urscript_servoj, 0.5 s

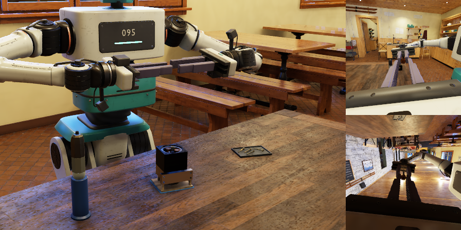R joints 78 63 -87 116 -3 37 -87, 401 -21 1077, 0 100 0, -98 0 18, 16. L joints 49 57 -50 116 -31 42 -62, 400 23 1078, 0 -100 0, -98 0 18, 30. Torso joints 310. Base. Camera 1440 -697 1311, -79 54 -29, 56 83 2
servoj([1.3610, 1.0950, -1.5103, 2.0255, -0.0494, 0.6402, -1.5118]) # right
rq_move(223) # right
servoj([0.8472, 0.9982, -0.8797, 2.0300, -0.5438, 0.7274, -1.0796]) # left
rq_move(195) # left
set_torso([0.310])
set_base([0.000, 0.000, 0.0000])

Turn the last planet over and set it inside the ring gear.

rq_move(254) # right
servoj([0.8671, 0.9630, -0.9063, 2.0320, -0.5806, 0.6953, -1.0619]) # left
set_base([0.000, 0.000, -0.0003])
